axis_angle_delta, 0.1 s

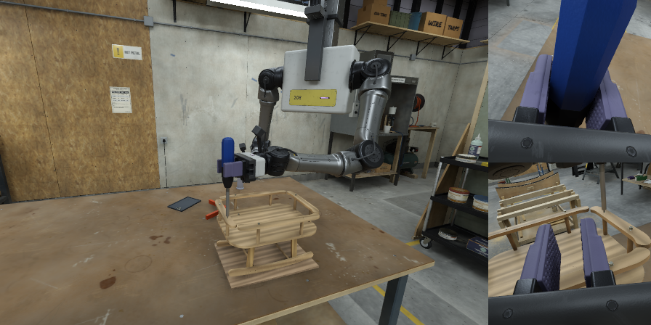R 448 -110 262, 83 53 17, 54 -84 0, 22. L 672 -45 345, 88 -47 -1, -47 -88 0, 32. Base. Camera 1154 319 519, -82 -51 -25, -54 84 3

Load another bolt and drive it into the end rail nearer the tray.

right position: 0.0 0.0 0.0
left position: 0.1 0.1 -0.1; rotation: -0.39 -0.09 -0.92 0.1; gripper: 2.0
base: 0.0 0.0 0.0
